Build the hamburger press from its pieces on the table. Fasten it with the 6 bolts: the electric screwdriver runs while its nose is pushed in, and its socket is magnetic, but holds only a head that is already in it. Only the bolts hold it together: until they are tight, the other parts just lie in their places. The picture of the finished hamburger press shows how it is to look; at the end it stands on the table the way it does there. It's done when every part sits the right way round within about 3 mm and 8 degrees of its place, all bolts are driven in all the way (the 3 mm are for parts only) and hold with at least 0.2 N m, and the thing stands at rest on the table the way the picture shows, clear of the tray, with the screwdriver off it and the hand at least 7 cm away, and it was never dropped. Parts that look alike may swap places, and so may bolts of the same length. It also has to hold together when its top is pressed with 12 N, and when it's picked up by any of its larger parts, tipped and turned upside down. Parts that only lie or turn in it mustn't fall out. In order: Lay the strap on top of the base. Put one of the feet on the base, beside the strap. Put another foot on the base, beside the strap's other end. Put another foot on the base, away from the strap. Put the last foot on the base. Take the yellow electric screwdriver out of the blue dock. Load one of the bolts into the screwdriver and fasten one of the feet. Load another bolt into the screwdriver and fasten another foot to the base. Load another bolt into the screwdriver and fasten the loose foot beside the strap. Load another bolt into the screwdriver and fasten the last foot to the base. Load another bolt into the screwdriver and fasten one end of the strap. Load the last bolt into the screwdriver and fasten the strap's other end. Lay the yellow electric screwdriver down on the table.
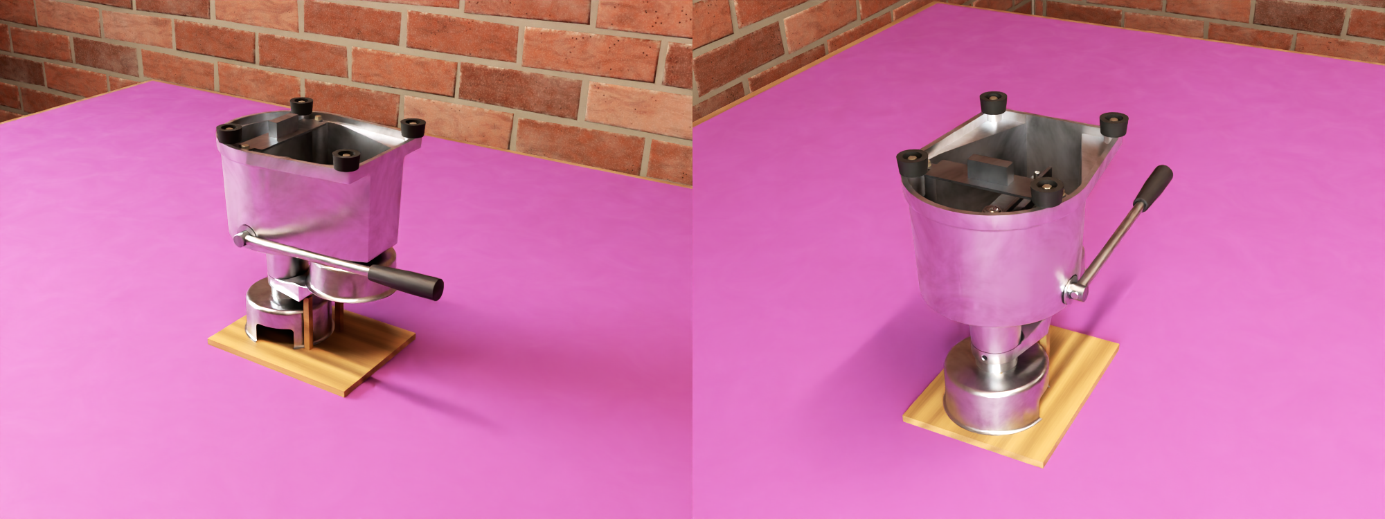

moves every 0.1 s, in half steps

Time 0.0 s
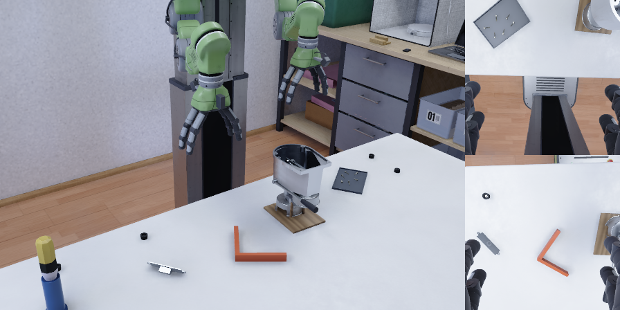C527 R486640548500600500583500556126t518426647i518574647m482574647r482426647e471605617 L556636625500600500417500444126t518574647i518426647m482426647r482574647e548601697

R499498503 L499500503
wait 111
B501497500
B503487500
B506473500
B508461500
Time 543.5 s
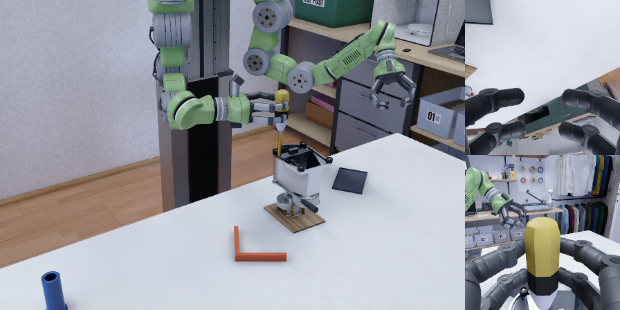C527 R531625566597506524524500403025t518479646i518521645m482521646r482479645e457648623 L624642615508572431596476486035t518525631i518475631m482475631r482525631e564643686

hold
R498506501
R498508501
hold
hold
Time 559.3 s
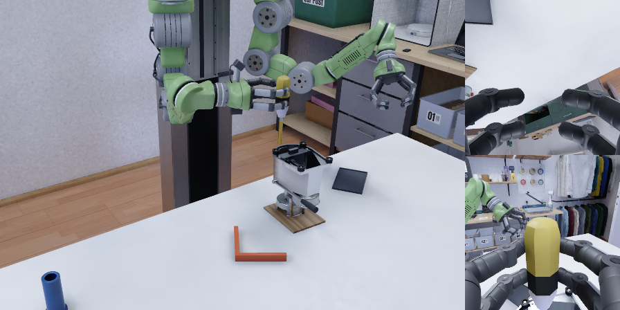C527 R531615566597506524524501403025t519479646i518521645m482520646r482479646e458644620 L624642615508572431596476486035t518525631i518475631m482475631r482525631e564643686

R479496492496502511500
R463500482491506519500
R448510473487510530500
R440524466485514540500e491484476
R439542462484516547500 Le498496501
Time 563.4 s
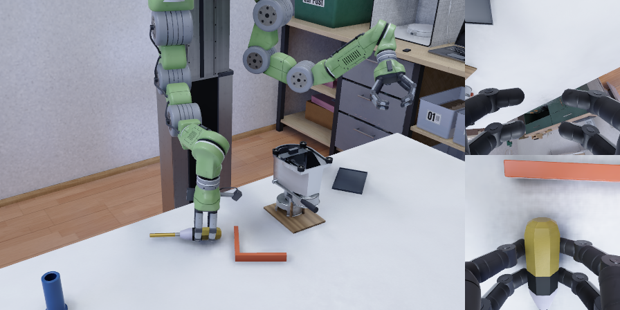C527 R482704537492600500507500400025t518479646i518521645m482521646r482479646e463653611 L624642614508572431596476486035t518525631i518475631m482475631r482525631e563642686

hold
Rt501533483
hold
hold
R501500502t500519492i500473488m500471487r500528488
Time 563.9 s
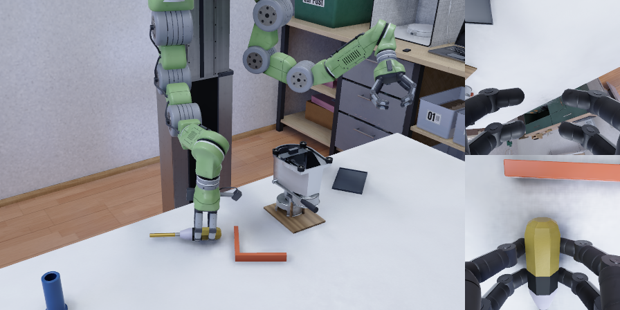C527 R481704537492600500507500400025t519479646i518521645m482520646r482479646e463653611 L624642615508572431596476486035t518525631i518475631m482475631r482525631e563642686

Rt499502500i500497500m500497500r500503500
Rt499499500i500501500m500501500r500499500
Rt500498500i500501500m500501500r500499500
Rt500498499i500501499m500501499r500499499
Rt500498500i500501500m500501500r500498500
Rt500492500i500508500m500509500r500492500
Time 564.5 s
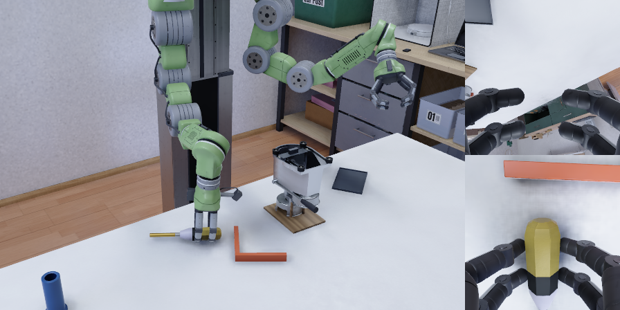C527 R482704537492600500507500400032t518476646i518524646m482524646r482476646e464653611 L624642615508572431596476486035t518525631i518475631m482475631r482525631e563642686

Rt500490501i500513501m500514501r500488501
Ri500510501m500511501r500490501
Rm500505500r500495500
R498498501t500498500
hold
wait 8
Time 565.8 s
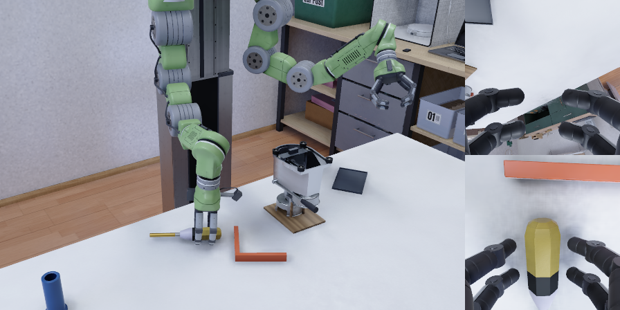C527 R482704537492600500507500400053t518465647i518535647m482535646r482465646e464653611 L624642615508572431596476486035t518525631i518475631m482475631r482525631e563642686

R499488503
R499474503
R498454501
R498438501
R500420500
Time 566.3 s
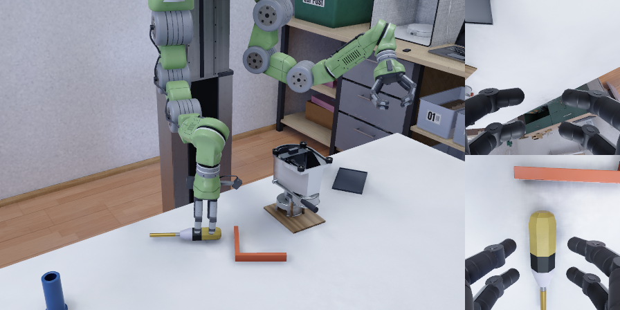C527 R481694537492600499507500400053t518465647i518535647m482535646r482465646e464649610 L624642615508572431596476486035t518525631i518475631m482475631r482525631e563642686

R501412502
R501416502e503440492
R499430503 Le502500499
R499448503e501452497
R499468503 Le504506498
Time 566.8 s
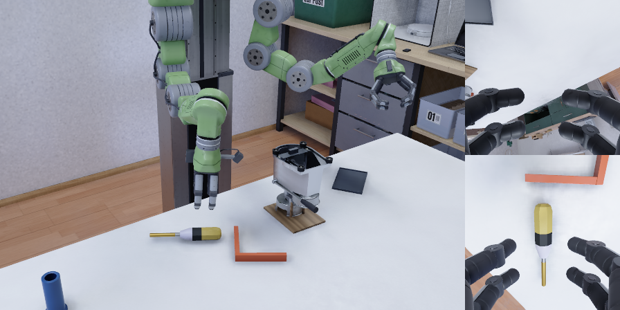C527 R482675537492600499507500400053t518465647i518535647m482535646r482465646e464636609 L624642615508571430596476486035t518525631i518475631m482475631r482525631e563642686

R500480500
hold
hold
hold
hold
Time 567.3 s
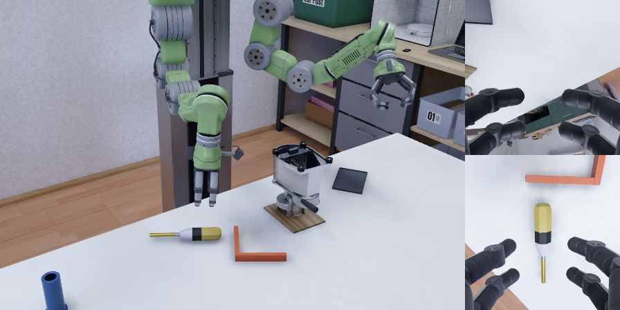C527 R482674537492600500507500400053t518465647i518535647m482535646r482465646e464634608 L624642615508572431596476486035t518525631i518475631m482475631r482525631e563642686

hold
hold
hold
hold
hold
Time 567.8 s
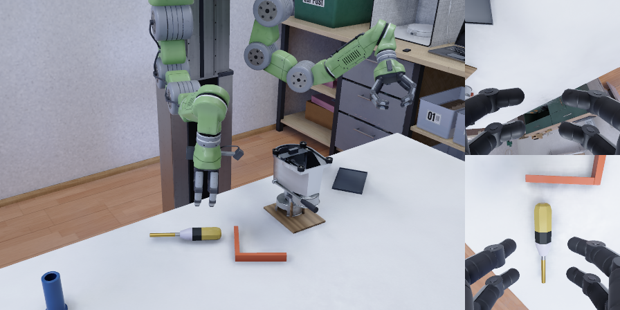C527 R482674537492600500507500400053t518465647i518535647m482535646r482465646e464634608 L624642615508572431596476486035t518525631i518475631m482475631r482525631e563642686

done
